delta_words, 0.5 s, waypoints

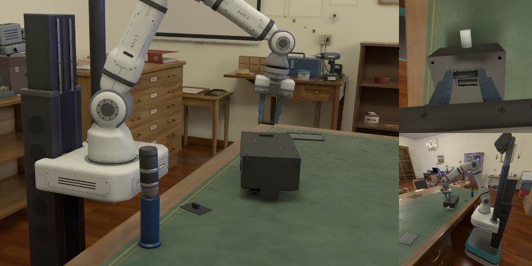R 213 294 1417, -10 99 2, 99 10 -9, 38. Base. Camera 461, 1 24 97, 100 -3 0

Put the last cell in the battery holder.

R left 7 down 12 near 14 ccw 1 close 12 B500500500
